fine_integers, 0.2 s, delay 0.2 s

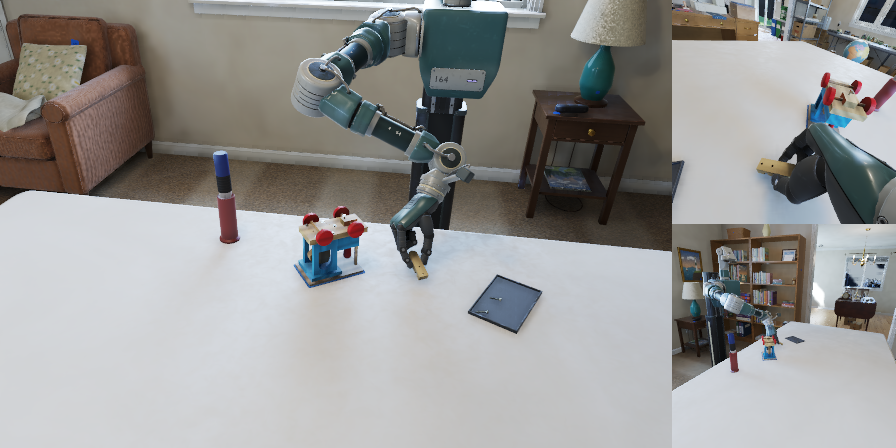R 558 -54 31, 36 20 -91, 46 -89 -2, 7, tips 15 31 124, 15 61 125, 6 45 63, -10 43 56, -22 42 51. Base. Camera 1489 -93 662, -85 -12 -51, -15 99 1
55785,-5360,3119,-28799,-6988,-6166,684,1534,3097,12398,1548,6067,12538,647,4494,6291,-1005,4331,5575,-2178,4181,5101,0,0,0

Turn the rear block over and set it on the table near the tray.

55729,-5303,2763,-28984,-7115,-6292,0,1660,4224,12092,1752,4970,12216,638,4414,6351,-1020,4361,5553,-2120,4107,5126,1,-22,-1
